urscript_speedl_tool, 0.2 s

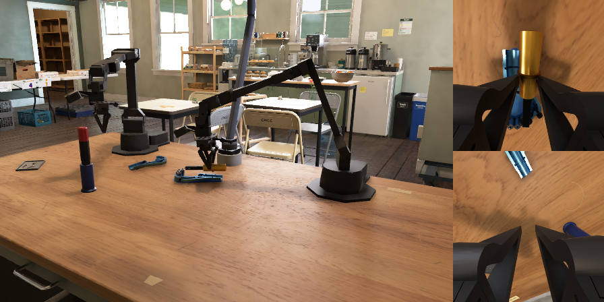R -443 281 1323, 0 100 -1, 43 -1 -90, 19. L -57 386 1231, 6 100 -7, -21 -6 -98, 24. Camera 450, 0 26 96, 100 0 0

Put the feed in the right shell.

speedl(in_tool([0.000, 0.000, 0.000, 0.00, 0.00, 0.00]), a=5) # right
rq_move(184) # right
speedl(in_tool([0.000, -0.002, 0.006, 0.00, 0.00, 0.00]), a=5) # left
rq_move(202) # left
